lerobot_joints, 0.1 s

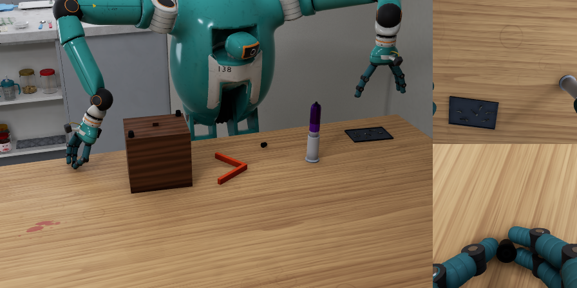R joints 82 99 -126 115 -131 53 32, 259 -591 783, 1 -47 -88, -92 -36 18, 10, tips 0 -14 145, 12 11 145, -12 14 146. L joints 98 80 -86 91 -76 85 -59, 491 361 1012, 0 1 -100, 0 -100 -1, 126, tips 0 75 145, 12 -74 147, -12 -74 147. Torso joints 478. Base. Camera 1937 -558 1650, -86 23 -45, 26 96 -1
{"right_j1.pos": 81.6, "right_j2.pos": 98.6, "right_j3.pos": -125.7, "right_j4.pos": 114.6, "right_j5.pos": -130.7, "right_j6.pos": 53.3, "right_j7.pos": 32.2, "right_grip.pos": 8, "right_thumb_x.pos": 0.0, "right_thumb_y.pos": -14.5, "right_thumb_z.pos": 145.5, "right_index_x.pos": 11.5, "right_index_y.pos": 11.4, "right_index_z.pos": 145.4, "right_middle_x.pos": -11.5, "right_middle_y.pos": 14.3, "right_middle_z.pos": 146.3, "left_j1.pos": 97.7, "left_j2.pos": 79.6, "left_j3.pos": -85.5, "left_j4.pos": 91.0, "left_j5.pos": -76.0, "left_j6.pos": 84.5, "left_j7.pos": -59.0, "left_grip.pos": 100, "left_thumb_x.pos": 0.0, "left_thumb_y.pos": 75.1, "left_thumb_z.pos": 145.4, "left_index_x.pos": 11.5, "left_index_y.pos": -74.1, "left_index_z.pos": 146.5, "left_middle_x.pos": -11.5, "left_middle_y.pos": -74.1, "left_middle_z.pos": 146.5, "t1.pos": 478.3, "forward.pos": 0.0, "left.pos": 0.0, "turn_left.pos": 0.0}

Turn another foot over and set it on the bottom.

{"right_j1.pos": 79.3, "right_j2.pos": 93.3, "right_j3.pos": -125.4, "right_j4.pos": 117.3, "right_j5.pos": -139.3, "right_j6.pos": 64.2, "right_j7.pos": 44.0, "right_grip.pos": 5, "right_thumb_x.pos": 0.0, "right_thumb_y.pos": -12.1, "right_thumb_z.pos": 144.8, "right_index_x.pos": 11.5, "right_index_y.pos": 10.6, "right_index_z.pos": 145.9, "right_middle_x.pos": -11.5, "right_middle_y.pos": 11.4, "right_middle_z.pos": 145.4, "left_j1.pos": 97.6, "left_j2.pos": 79.7, "left_j3.pos": -85.5, "left_j4.pos": 91.1, "left_j5.pos": -76.0, "left_j6.pos": 84.4, "left_j7.pos": -58.8, "left_grip.pos": 100, "left_thumb_x.pos": 0.0, "left_thumb_y.pos": 75.1, "left_thumb_z.pos": 145.4, "left_index_x.pos": 11.5, "left_index_y.pos": -74.1, "left_index_z.pos": 146.5, "left_middle_x.pos": -11.5, "left_middle_y.pos": -74.1, "left_middle_z.pos": 146.5, "t1.pos": 478.3, "forward.pos": 0.0, "left.pos": 0.0, "turn_left.pos": 0.0}
